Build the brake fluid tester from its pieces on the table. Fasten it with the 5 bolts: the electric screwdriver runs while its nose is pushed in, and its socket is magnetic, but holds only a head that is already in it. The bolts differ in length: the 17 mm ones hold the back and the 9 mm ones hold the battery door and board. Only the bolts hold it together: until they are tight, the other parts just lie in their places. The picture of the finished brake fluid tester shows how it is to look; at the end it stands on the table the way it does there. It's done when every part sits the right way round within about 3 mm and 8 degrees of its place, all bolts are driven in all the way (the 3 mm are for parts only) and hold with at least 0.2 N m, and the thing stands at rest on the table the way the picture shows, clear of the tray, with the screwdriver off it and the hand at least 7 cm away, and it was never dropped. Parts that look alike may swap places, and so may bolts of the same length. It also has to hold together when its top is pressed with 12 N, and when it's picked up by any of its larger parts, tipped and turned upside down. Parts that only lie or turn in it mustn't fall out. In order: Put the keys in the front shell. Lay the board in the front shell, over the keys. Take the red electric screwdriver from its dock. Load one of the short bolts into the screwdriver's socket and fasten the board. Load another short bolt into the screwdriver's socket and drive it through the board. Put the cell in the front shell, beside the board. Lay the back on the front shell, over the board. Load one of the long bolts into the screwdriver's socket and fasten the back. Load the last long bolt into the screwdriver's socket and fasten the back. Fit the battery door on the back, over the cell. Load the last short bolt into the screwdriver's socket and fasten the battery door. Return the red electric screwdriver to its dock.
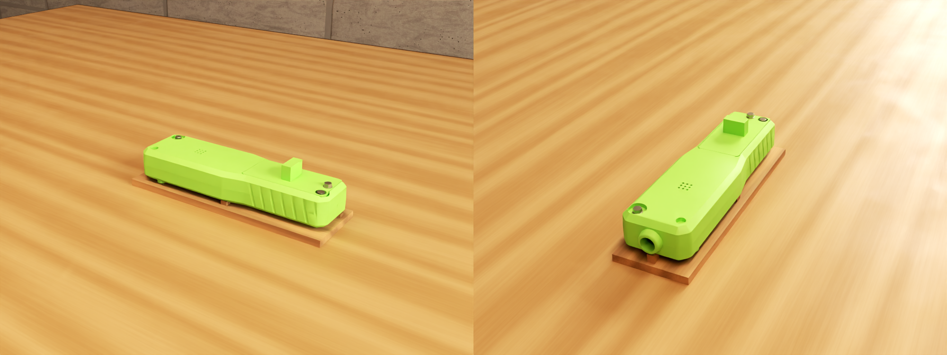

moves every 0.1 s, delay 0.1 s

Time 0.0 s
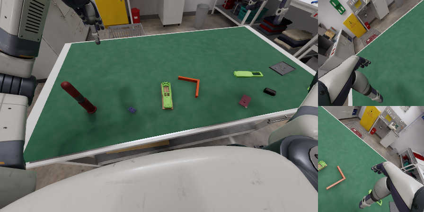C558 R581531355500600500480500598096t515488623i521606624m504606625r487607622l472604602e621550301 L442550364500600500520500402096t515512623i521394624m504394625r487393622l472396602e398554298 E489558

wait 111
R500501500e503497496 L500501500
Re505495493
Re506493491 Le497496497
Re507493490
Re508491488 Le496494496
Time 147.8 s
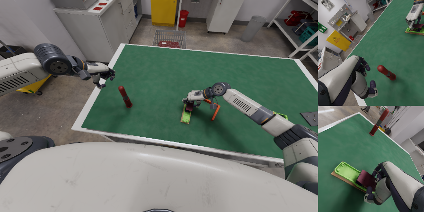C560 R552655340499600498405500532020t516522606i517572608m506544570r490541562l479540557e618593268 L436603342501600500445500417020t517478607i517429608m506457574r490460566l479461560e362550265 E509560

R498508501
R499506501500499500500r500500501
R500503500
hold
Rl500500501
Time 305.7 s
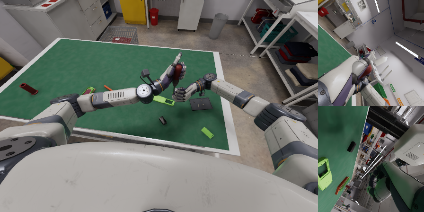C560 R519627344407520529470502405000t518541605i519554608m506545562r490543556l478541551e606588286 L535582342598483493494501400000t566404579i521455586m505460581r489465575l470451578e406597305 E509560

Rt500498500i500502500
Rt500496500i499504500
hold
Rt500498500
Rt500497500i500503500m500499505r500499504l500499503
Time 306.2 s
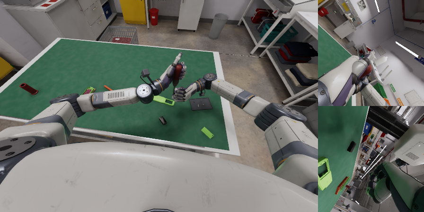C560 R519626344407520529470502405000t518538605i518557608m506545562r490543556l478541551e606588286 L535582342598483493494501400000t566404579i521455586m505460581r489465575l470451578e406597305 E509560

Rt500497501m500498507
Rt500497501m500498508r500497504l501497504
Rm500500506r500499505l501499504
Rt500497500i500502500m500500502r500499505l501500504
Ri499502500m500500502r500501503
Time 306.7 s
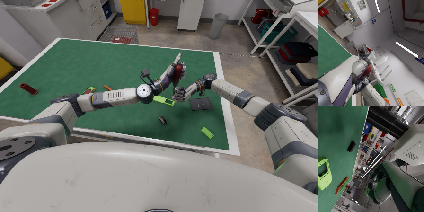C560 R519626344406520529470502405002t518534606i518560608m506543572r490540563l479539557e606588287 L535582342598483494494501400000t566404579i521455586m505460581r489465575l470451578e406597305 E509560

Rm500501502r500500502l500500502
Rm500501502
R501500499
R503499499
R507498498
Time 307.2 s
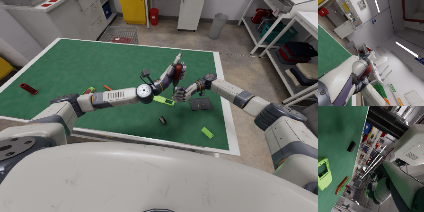C560 R519626344406520529470502405006t518532606i518563608m506544574r490540566l479539559e606588286 L535582342598483494494501400000t566404579i521455586m505460581r489465575l470451578e406597305 E509560

R513497496
R518496494499500499500t499489500i499510499
R522496494499502498500t497481507i497521508
R522496496499504495500t498480514i496528517
R518498499498507491500t499473516i499530514
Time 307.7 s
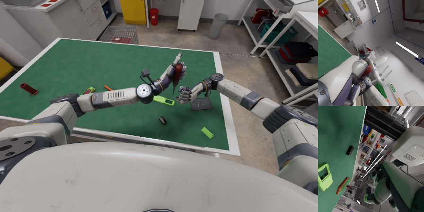C560 R529625341408524532467502405034t515515614i514585619m506544574r490540566l479539559e613586281 L535582342598483494494501400000t566404579i521455586m505460581r489465575l470451578e406597305 E509560

R512499502498509488500t502474509
R510501504497511486500t501481502i502508500e516480493
R509500505496512485500t499492499i500503499
R508501506495512485500i500502499
R508502506495512486500t499499500
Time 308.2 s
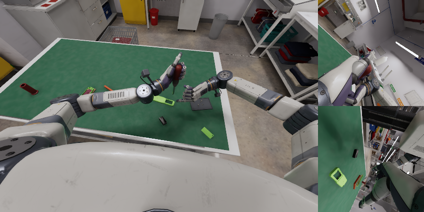C560 R535626344424546546451506413070t515488623i515603624m506544574r490540566l479539559e620577278 L535582342598483494494501400000t566404579i521455586m505460581r489465575l470451578e406597305 E509560

R508502507494512486500
R508501507494512486500 Lr500500496
R507500507493512486500
R507501506493513486500
R507501507492512486500
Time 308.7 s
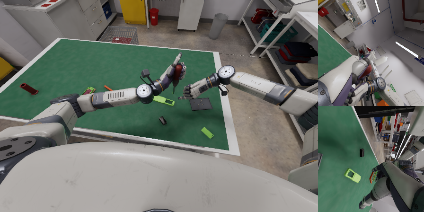C560 R540628348450568553435511425070t515488623i515601625m506544574r490540566l479539559e623567280 L535582342598483494494501400000t566404579i521455586m505460581r489465575l470451578e406597305 E509560

R507502507492512487500
R507502508492512487500
R507502508491513487500
R508501508490513487500
R508501508490513488500 L501501499
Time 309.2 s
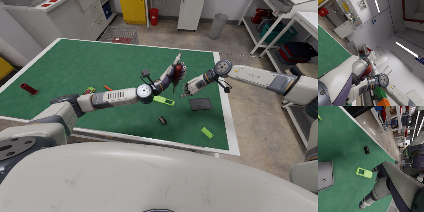C560 R544630352476583550424517437070t515488623i515601625m506544574r490540566l479539559e620560285 L535582342598483494494501400000t566404579i521455586m505460581r489465575l470451578e406597304 E509560

R508502508490512488500 L504503496500502501500
R508503508489512489500 L508509491500505500500
R508503509489512489500 L514515484501509500500
R508504509489512490500 L518521479501512500500e512523488
R508503510489512490500e479490517 L520522476501513500500
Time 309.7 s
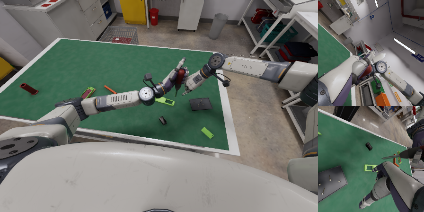C560 R550631356506594533415523452070t515488623i515601625m506544574r490540566l479539559e612552294 L540588335597483482482502402000t566404579i521455586m505460581r489465575l470451578e410603301 E509560

R508503509488513490500 L518522478500512500500e518532476
R507501509488512491500e478495516 L513515484500509500500
R505501508490510492500 L508509489500505501500e513518475
R504504504493507495500e487505509 L504506494500502501500e507510486
R503500503496504497500 Le502501494
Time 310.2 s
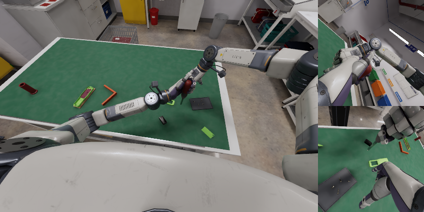C560 R554632359524596514411527464070t515488623i515601625m506544574r490540566l479539559e603549301 L546594327593482469469502405000t566404579i521455586m505460581r489465575l470451578e417615293 E509560

Le499499503
R500499501 Le498498504
Le498497503
Le499497502
Le499498502
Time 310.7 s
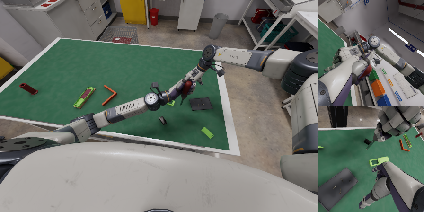C560 R554633360526596510411528465070t515488623i515601625m506544574r490540566l479539559e601549302 L546595327593482469469502405000t566404579i521455586m505460581r489465575l470451578e417616291 E509560

Le499498502
Le499498503
Le499498503
B500501500
B500506500
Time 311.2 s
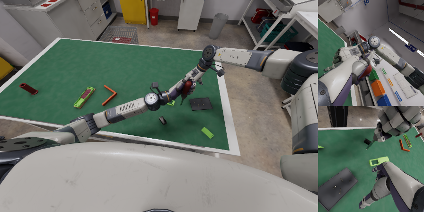C560 R554633360526596510411528465070t515488623i515601625m506544574r490540566l479539559e601549302 L546595327593482469469502405000t566404579i521455586m505460581r489465575l470451578e417616291 E509560

B500513500
B500520500
B500526500
B500532500
B500538501
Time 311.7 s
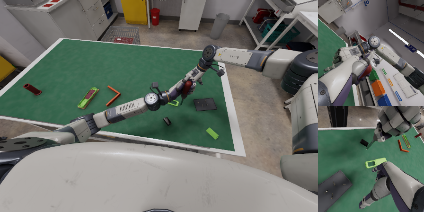C560 R554633360526596510410528465070t515488623i515601625m506544574r490540566l479539559e602549302 L546595327593482469469502405000t566404579i521455586m505460581r489465575l470451578e419616291 E509560

B500544501
L498499500 B500550500
B500554500
B500559500
B500564501
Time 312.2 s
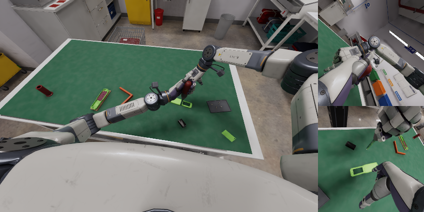C560 R554633360526596510410528465070t515488623i515601625m506544574r490540566l479539559e600549302 L546595327593482469469502405000t566404579i521455586m505460581r489465575l470451578e417616291 E509560

B501567501
B501569501
Ll501501499 B500572500
B500574500
B500574501
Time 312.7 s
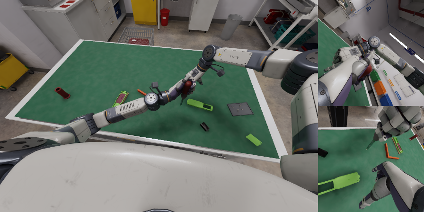C560 R554633360526596510411528465070t515488623i515601625m506544574r490540566l479539559e600549302 L546595327593482469469502405000t566404579i521455586m505460581r489465575l471451578e417616291 E509560

Ll500501498 B500575501
Lr500500496 B501576501
B501575500
B500574500
B500572500
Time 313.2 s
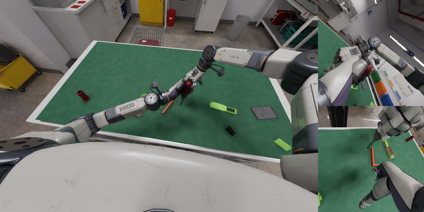C560 R554633360526596510411528465070t515488623i515601625m506544574r490540566l479539559e601549302 L546595327593482469469502405000t566404579i521455586m505460581r489465575l471451578e417616291 E509560

B501569501
B501566501
B500563501
B500559500
B501555500
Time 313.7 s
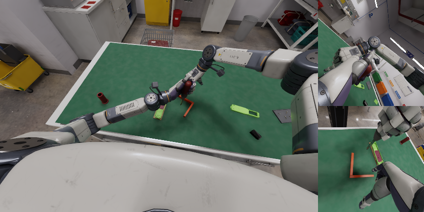C560 R555633360526596510411528465070t515488623i515601625m506544574r490540566l479539559e601549302 L546595327593482469469502405000t566404579i521455586m505460581r489465575l471451578e418616291 E509560

B501550500
B500544501
B500538501
B500532500
B500526500
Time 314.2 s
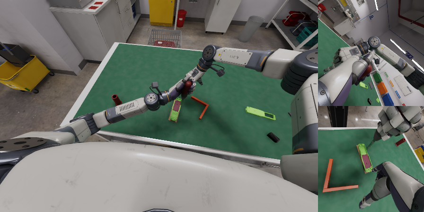C560 R555633360526596510411528465070t515488623i515601625m506544574r490540566l479539559e603549302 L546595327593482469469502405000t566404579i521455586m505460581r489465575l471451578e419616291 E509560

B500519500
B500513500
B500506500
hold
hold
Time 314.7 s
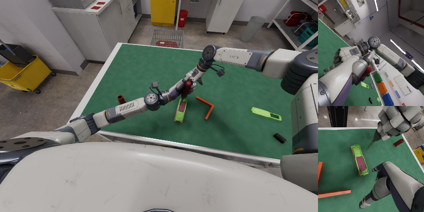C560 R555633360526596510411528465070t515488623i515601625m506544574r490540566l479539559e601549302 L546595327593482469469502405000t566404579i521455586m505460581r489465575l471451578e418616291 E509560

hold
hold
hold
hold
hold
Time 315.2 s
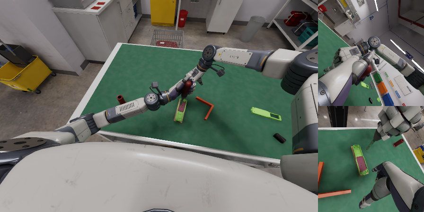C560 R554633360526596510411528465070t515488623i515601625m506544574r490540566l479539559e601549302 L546595327593482469469502405000t566404579i521455586m505460581r489465575l471451578e418616291 E509560

hold
hold
hold
hold
hold
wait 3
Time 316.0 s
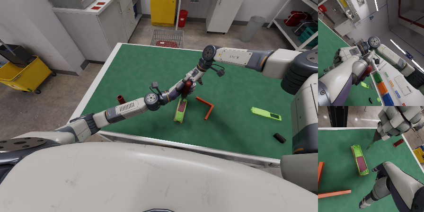C560 R554633360526596510411528465070t515488623i515601625m506544574r490540566l479539559e601549302 L546595327593482469469502405000t566404579i521455586m505460581r489465575l471451578e417616291 E509560

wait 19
Li500501494
hold
hold
hold
Lm501500494
hold
hold
Lm500500494r500500496
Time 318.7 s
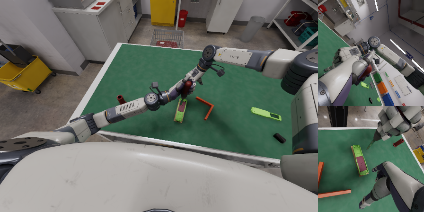C560 R554633360526596510411528465070t515488623i515601625m506544574r490540566l479539559e601549302 L546595327593482469469502405000t566404579i521455586m505461581r489465574l471451578e417616291 E509560

hold
hold
hold
hold
hold
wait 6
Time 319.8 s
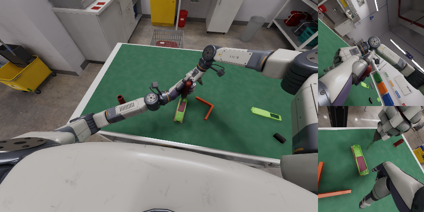C560 R554633360526596510411528465070t515488623i515601625m506544574r490540566l479539559e601549302 L546595327593482469469502405000t566404579i521456586m505461581r489466574l471452578e417616291 E509560

hold
hold
hold
hold
hold
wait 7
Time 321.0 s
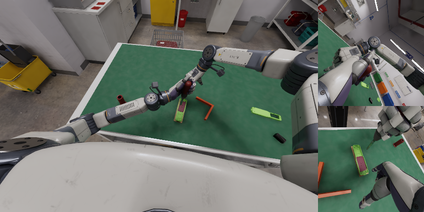C560 R554633360526596510411528465070t515488623i515601625m506544574r490540566l479539559e601549302 L546595327593482469469502405000t566404579i521456586m505461581r489466574l471452578e417616291 E509560

hold
hold
hold
hold
hold
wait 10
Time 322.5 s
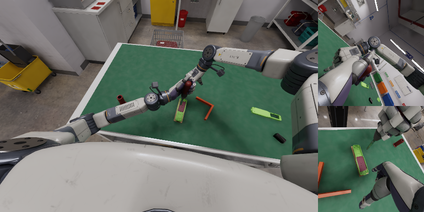C560 R554633360526596510411528465070t515488623i515601625m506544574r490540566l479539559e601549302 L546595327593482469469502405000t566404579i521456586m505461581r489466574l471452578e417616291 E509560

hold
hold
hold
hold
hold
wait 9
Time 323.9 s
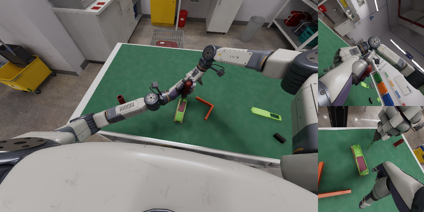C560 R554633360526596510411528465070t515488623i515601625m506544574r490540566l479539559e601549302 L546595327593482469469502405000t566404579i521456586m505461581r489466574l471452578e417616291 E509560

hold
hold
hold
hold
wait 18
R500503498 L501502500
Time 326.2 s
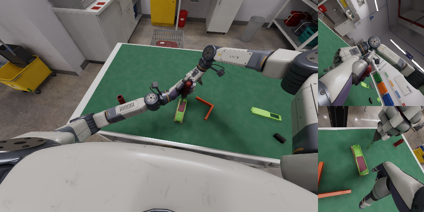C560 R554633360526596510411528465070t515488623i515601625m506544574r490540566l479539559e601549302 L546595327593482469469502405000t566404579i521456586m505461581r489466574l471452578e417616291 E509560

R501507497 L502506500
R501514494 L503512500
R501519491 L505518499
R501524488500501500500 L507522499499501500500
R501524488 L507525500
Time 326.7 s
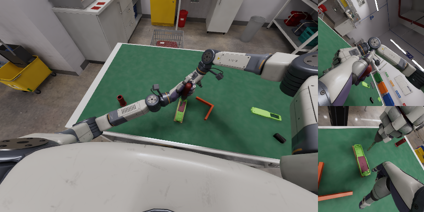C560 R555639357526596510410528465070t515488623i515601625m506544574r490540566l479539559e602553301 L548600327593482469469502405000t566404579i521456586m505461581r489466574l471452578e422622283 E509560

R500522491 L505523501
R499519494 L504519500
R499516497 L502515500
R499513499 L501512500
R500508500 L500509500
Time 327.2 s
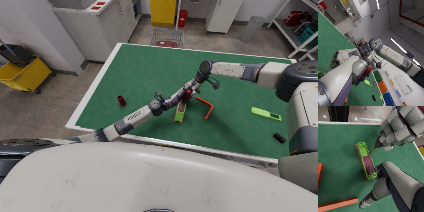C560 R555649353526596510410528466070t515488623i515601625m506544574r490540566l479539559e602557301 L550610327593482468468501405000t566404579i521456586m505461581r489466574l471452578e429627275 E509560

R500506500 L501505499
hold
L500500500
hold
hold
hold
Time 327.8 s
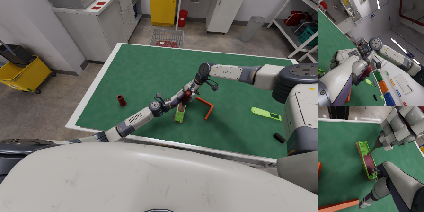C560 R555651353526596510410528466070t515488623i515601625m506544574r490540566l479539559e601559301 L550613327593482468468501405000t566404579i521456586m505461581r489466574l471452578e430629272 E509560

hold
hold
hold
hold
hold
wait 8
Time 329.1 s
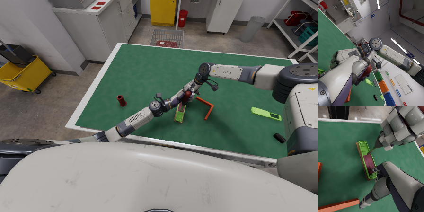C560 R555651353526596510410528466070t515488623i515601625m506544574r490540566l479539559e601559301 L550613327593482468468501405000t566404579i521456586m505461581r489466574l471452578e430629272 E509560

hold
hold
hold
hold
hold
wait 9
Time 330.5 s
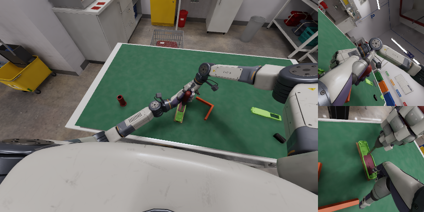C560 R555651353526596510410528466070t515488623i515601625m506544574r490540566l479539559e601559301 L550613327593482468468501405000t566404579i521456586m505461581r489466574l471452578e430629272 E509560

hold
hold
hold
hold
Lr500500496
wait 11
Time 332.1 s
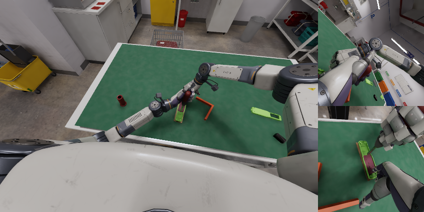C560 R555651353526596510410528466070t515488623i515601625m506544574r490540566l479539559e601559301 L550613327593482468468501405000t566404579i521456586m505461581r489466574l471452578e430629272 E509560

hold
L500501500
L500502501
L500503501
L500503501
hold
L500501500
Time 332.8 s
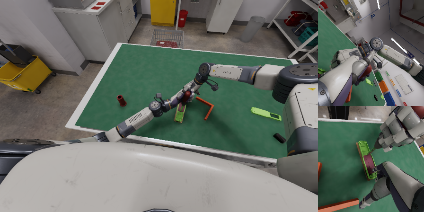C560 R555651353526596510410528466070t515488623i515601625m506544574r490540566l479539559e601559301 L550614328593482468468501405000t566404579i521456586m505461581r489466574l471452578e431629271 E509560

L500501499
hold
L500501500
L500501500
L500502500
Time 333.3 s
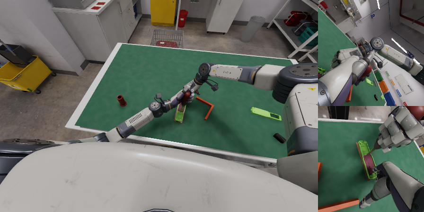C560 R555651353526596510410528466070t515488623i515601625m506544574r490540566l479539559e601559301 L550615327593482468468501405000t566404579i521456586m505461581r489466574l471452578e432629271 E509560

hold
L499502500
L499502499
L500502500
L500502500
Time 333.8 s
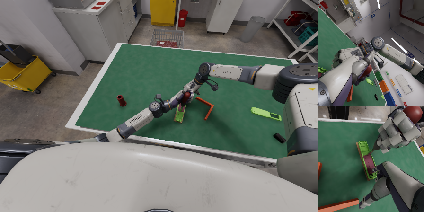C560 R555651353526596510410528466070t515488623i515601625m506544574r490540566l479539559e601559301 L550616327593482468468501405000t566404579i521456586m505461581r489466574l471452578e432630270 E509560

hold
L500502500
L500499500
hold
hold
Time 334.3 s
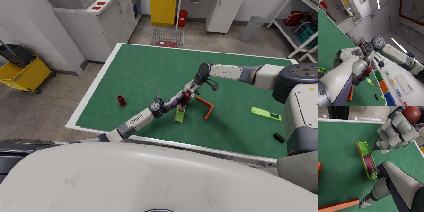C560 R555651354526596510410528466070t515488623i515601625m506544574r490540566l479539559e601559301 L550616327593482468468501405000t566404579i521456586m505461581r489466574l471452578e432630270 E509560

hold
hold
hold
L500500500
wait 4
L500501500
L500502500
L500503499
L500504499
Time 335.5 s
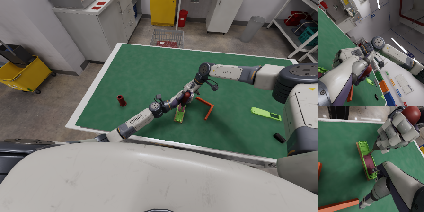C560 R555651354526596510410528466070t515488623i515601625m506544574r490540566l479539559e601559301 L550616327593482468468501405000t567404579i521456586m505461581r489466574l471452578e433630270 E509560

L500505500
L500505500
hold
hold
L499504501
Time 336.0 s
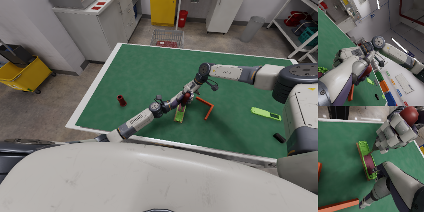C560 R555651354526596510410528466070t515488623i515601625m506544574r490540566l479539559e601559301 L550617327593482468468502405000t567405579i521456586m505461581r489466574l471452578e433630269 E509560

hold
hold
L499504500
L499505501
hold
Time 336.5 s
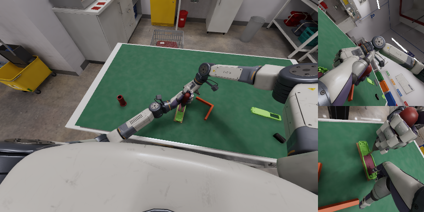C560 R555651354526596510410528466070t515488623i515601625m506544574r490540566l479539559e601559301 L550617327593482468468502405000t567405579i521456586m505461581r489466574l471452578e433630269 E509560

L500504500
hold
hold
hold
hold
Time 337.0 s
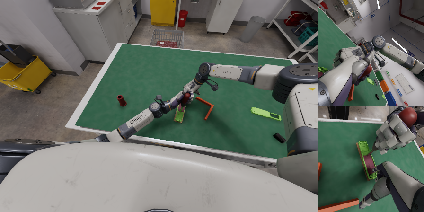C560 R555651354526596510410528466070t515488623i515601625m506544574r490540566l479539559e601559301 L550617327593483468468502405000t567405578i521456586m505461581r489466574l471452578e433630269 E509560

L499504501
L499505501
hold
hold
L500505500
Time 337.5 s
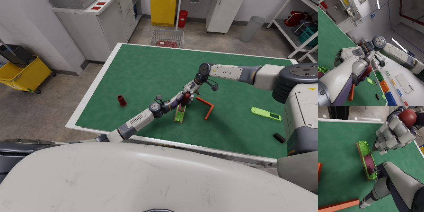C560 R555651354526596510410528466070t515488623i515601625m506544574r490540566l479539559e601559302 L550618328593482468468502405000t567405578i521456586m505461581r489466574l471452578e433630269 E509560

hold
L499505500
hold
hold
L500505501
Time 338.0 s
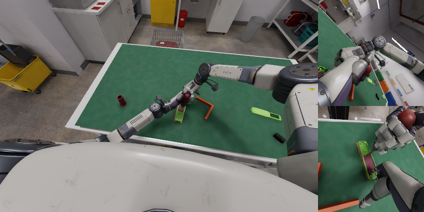C560 R555651354526596510410528466070t515488623i515601625m506544574r490540566l479539559e601559301 L550618327593483468468502405000t567405578i521456586m505461581r489466574l471452578e433630269 E509560

hold
L499505500
hold
L499505500
hold
